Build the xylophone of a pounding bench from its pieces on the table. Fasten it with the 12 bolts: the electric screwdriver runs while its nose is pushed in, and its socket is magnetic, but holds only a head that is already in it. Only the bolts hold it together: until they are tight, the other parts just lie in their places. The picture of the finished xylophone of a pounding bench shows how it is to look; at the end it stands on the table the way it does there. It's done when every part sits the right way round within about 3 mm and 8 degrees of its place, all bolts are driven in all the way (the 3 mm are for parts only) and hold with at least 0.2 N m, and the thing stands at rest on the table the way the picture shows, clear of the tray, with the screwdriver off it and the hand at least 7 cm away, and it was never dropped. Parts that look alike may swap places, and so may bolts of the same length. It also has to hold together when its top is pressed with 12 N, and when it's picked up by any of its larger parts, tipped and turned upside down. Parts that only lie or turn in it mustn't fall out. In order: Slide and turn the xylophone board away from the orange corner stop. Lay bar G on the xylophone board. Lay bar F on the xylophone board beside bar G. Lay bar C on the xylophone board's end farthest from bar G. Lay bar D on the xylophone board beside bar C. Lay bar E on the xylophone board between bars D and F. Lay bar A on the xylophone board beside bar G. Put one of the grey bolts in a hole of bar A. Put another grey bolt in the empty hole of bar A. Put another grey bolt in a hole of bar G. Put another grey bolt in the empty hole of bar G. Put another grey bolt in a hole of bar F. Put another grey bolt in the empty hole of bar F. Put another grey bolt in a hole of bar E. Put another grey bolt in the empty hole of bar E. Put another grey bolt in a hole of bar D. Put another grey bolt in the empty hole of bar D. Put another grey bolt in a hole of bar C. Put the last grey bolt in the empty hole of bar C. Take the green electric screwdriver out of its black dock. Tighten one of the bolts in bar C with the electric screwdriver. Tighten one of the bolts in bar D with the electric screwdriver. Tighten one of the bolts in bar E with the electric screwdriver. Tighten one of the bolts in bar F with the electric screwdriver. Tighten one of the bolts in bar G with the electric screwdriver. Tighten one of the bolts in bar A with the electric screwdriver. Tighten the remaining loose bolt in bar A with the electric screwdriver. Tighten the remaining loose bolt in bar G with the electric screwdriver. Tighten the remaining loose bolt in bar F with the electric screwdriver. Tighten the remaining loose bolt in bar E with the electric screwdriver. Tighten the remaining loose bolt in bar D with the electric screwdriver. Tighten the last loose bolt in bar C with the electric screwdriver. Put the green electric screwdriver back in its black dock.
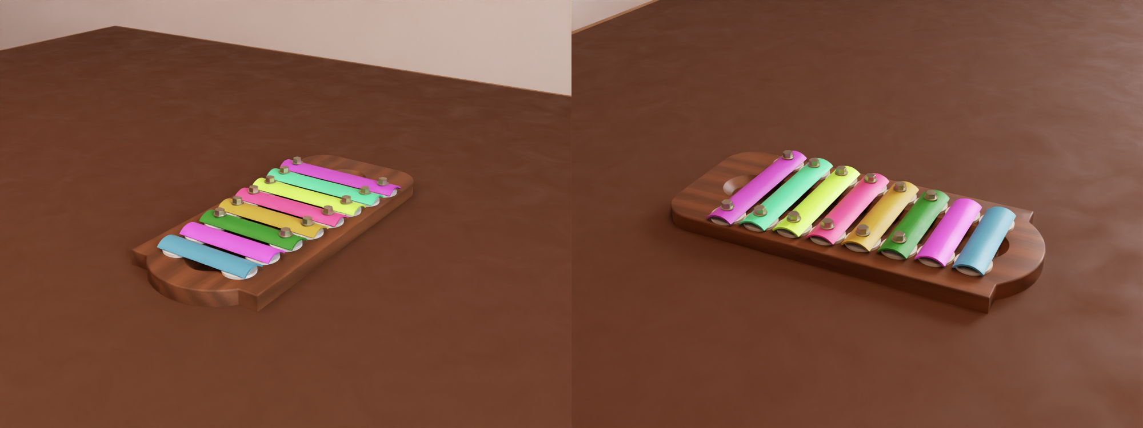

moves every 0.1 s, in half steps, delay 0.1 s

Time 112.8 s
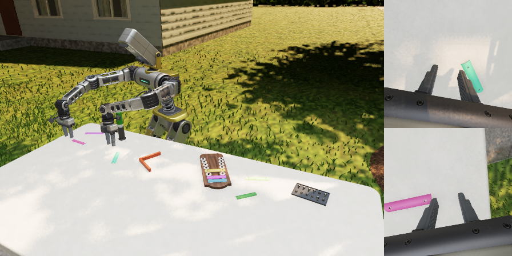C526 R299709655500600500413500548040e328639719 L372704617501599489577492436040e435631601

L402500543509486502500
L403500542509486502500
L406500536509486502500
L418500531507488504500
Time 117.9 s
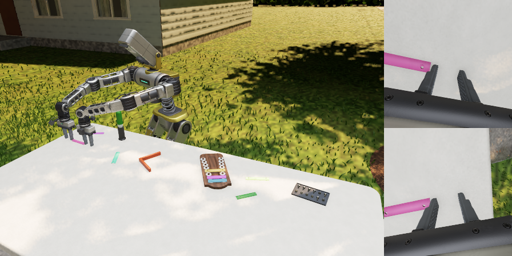C526 R298712654500600500413500548040e329641717 L337712632500600500587500450040e407642627

R505500497 L493500505
R508498497 L493500505
R508500494 L490500505
R510500492499500499500 L489500506
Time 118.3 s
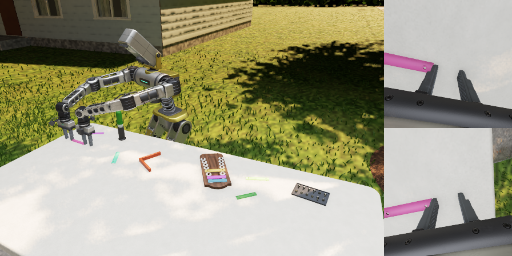C526 R299712654499600500413499549039e329641717 L336712633501600500587499450039e406642629

L492500506500500503500
hold
hold
hold
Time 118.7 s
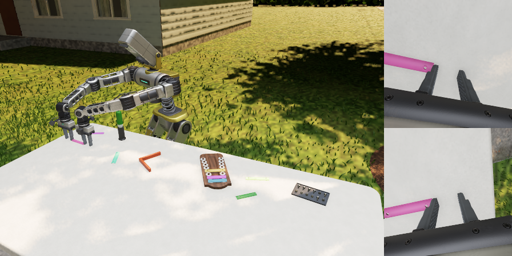C526 R299712653498600500413498549039e329641717 L336712633501600499587499451039e406642630

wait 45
R511498494 L492498506
R511492494 L492494506
R512478492 L492478506
R512456492 L495452506
R512434492 L495428503
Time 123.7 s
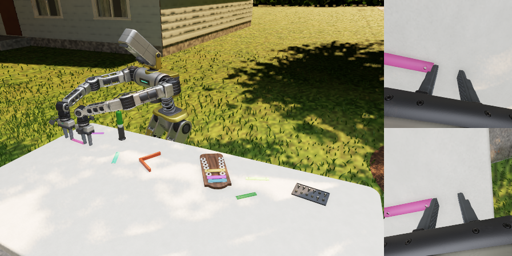C526 R299709653498600500413498549039e328638718 L336709633501600499587499451039e406639628

R511412491 L490412502
R510402492 L490404502
R511402491 L492400506
R515404492 L496400507
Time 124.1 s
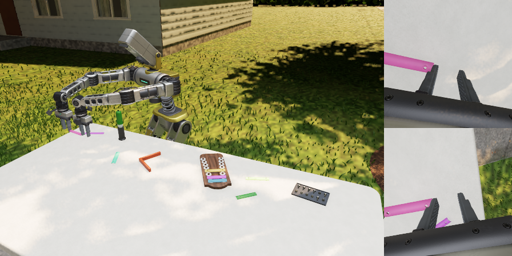C526 R299690653498600500413498549039e327628719 L335690632501600499587499451039e407629627

R518404495 L496400507
R518402495 L496400507
R512400495 L495400509
R510402495 L493402510
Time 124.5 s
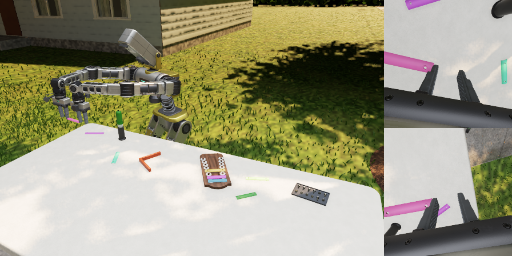C526 R300669653498600500413498550038e329618719 L336669632501600499587498451039e407618628

R511412494 L492410509
R511432494 L492428506
R511458494 L492458506
R510480495 L492482506
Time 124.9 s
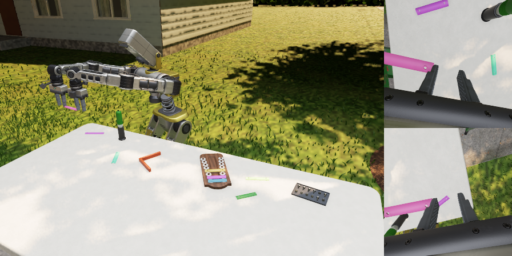C526 R299652653498600500413498550038e332612716 L336652632501600499587499451039e406612634

hold
R511498494
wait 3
L492498506
hold
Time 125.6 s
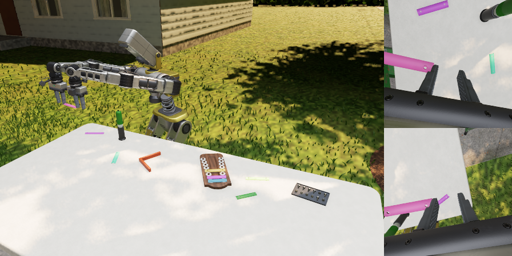C526 R299651654498600500413498550038e332611716 L336651632501600499587499451039e406611634

hold
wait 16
R511500491 L493498505 B497500504
R516500482497494497500 L500498497502498504500 B488500515
R528498463497490497500 L515498484502494504500 B476499529
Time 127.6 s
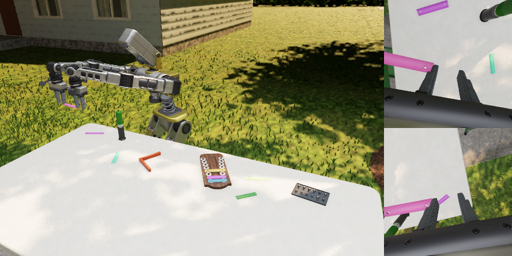C526 R300651653498600500413499549039e334611715 L337651632502600499587498451039e409611634

R541496448499488499500 L527496471502490504500 B465499542
R546498442500486497500 L534496466501488504500 B456498554
R548500443499486496500 L533498468501490504500 B448497563
R546498452497488497500 L532496475501490504500 B443496568
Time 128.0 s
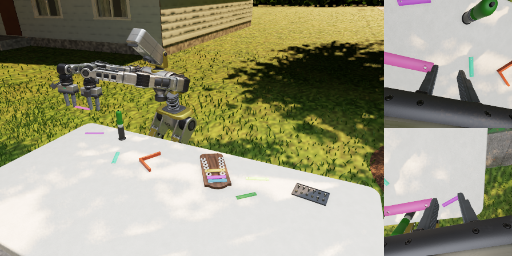C526 R329651636499600500404499529039e360612700 L370651623502600499596498471039e445611634

R540498466499490498500 L522496486501492504500 B441496571
R596514463507462503500 L511498492 B442496572
R601518473509458504500 L501498497502498503500 B444497569
R517498498500500491500e500498500 L477496508 B449497563
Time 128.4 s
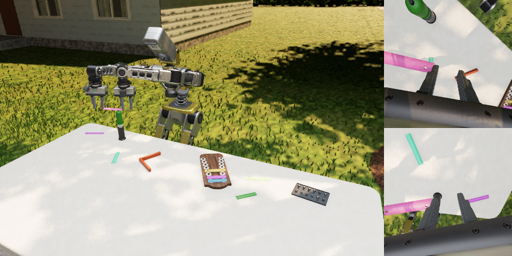C526 R377652628492600502401493492034e398614696 L418652626505600500600495498034e486610653

R458486513491528480500e432488524 L449496518499506512500 B456497554
R452494520493522483500 L436500518499508507500 B465498543
R463504522499512492500 L444502515500508506500 B476499530
R465500527500508494500 L445498512500510506500 B488500516
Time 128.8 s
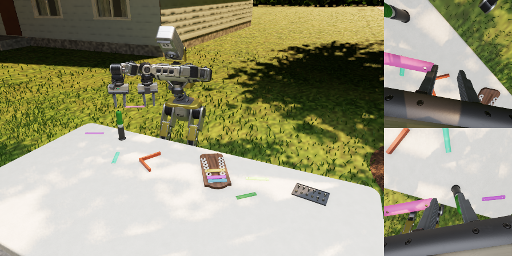C526 R395650635497600499401497490039e396612706 L437651639502600500599498510039e498611674

R457500530500508494500 L438500515499512504500
R461502529502508493500 L440502516499510502500 B501500501
R481502520501506496500 L459500510499506504500 B502500503
B501500506
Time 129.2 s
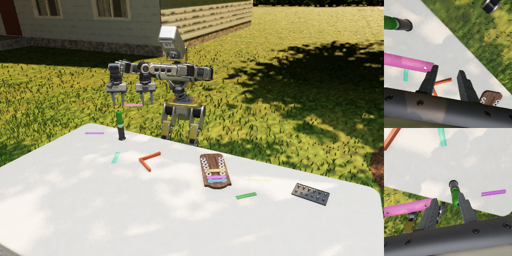C526 R388651641499600499400499496039e384611712 L430651642502600500600498505039e489612680

R515498500501498498500 L494498500 B501500509
R520500496 L498500499 B501500510
R520500496501496496500 L498500499 B502500511
R518500497 L496498499499498504500 B502500513
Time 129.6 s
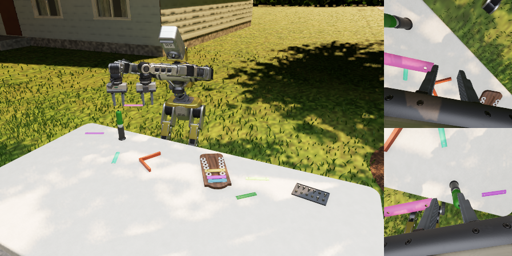C526 R392650638498600499400498494039e386611708 L434651640501600500600499507039e493612679

R518500497501496498500 L496498499 B503500515
R520502497501494498500 L498498501 B503500515
R518502498 L496498499 B503501516
R516502498 L494498499 B503501517
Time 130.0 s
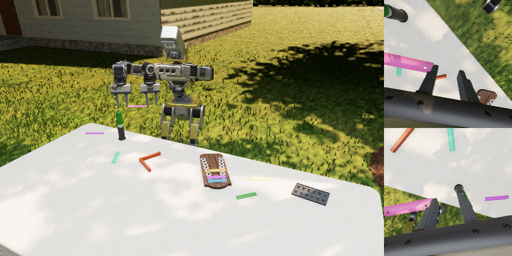C526 R399650632498600499401498488039e391611702 L441651637501600500599499512039e498611678

R516500500 L494498499498498502500 B503500517
B503499516
R511500502 L488498502499500504500 B503500516
L490498502 B504500516
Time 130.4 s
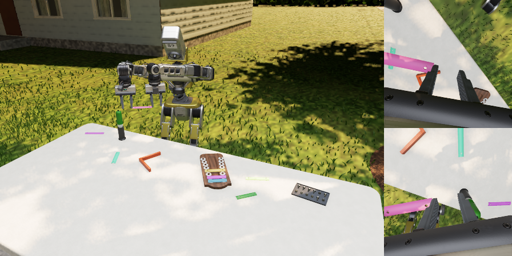C526 R406651627498600499402498482038e394611696 L447651634502600500598498518039e502611678

B504500516
B503500515
R509500505 L488498500 B502500513
R507500505 L486498500499502504500 B502500512
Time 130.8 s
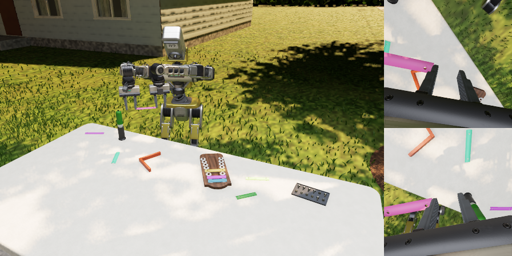C526 R412651622499600499403498478039e397611691 L454651631501600500597499523039e506611678

R505500505502500496500 L484500500 B502500510
R507500505 L484500500 B502500509
R505500506 L484498502498502504500 B501500507
R505500506 L484498502 B501500505
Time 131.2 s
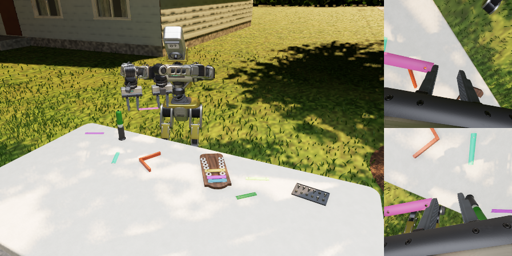C526 R415650620499600499403499476038e397611689 L456651630501600500597499525039e507612679

R503500508502500498500 L482498502498502502500
R503500506 L482498500 B501500502
L486498499 B501500507
R522500498502496496500 L500498498498500504500 B503500516
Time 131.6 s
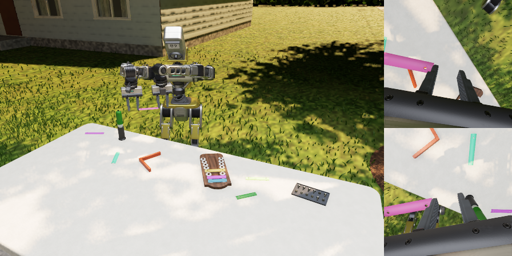C526 R415650620498600499403498476039e397611688 L456651630502600500597498525039e506612679

R540500493502492496500 L518498497498496504500 B505500526
R551502489502490498500 L528500494498492504500 B507501535
R554502490500490498500 L530500495498492504500 B509501544
R554500493500490498500 L528498498500492504500 B510500551
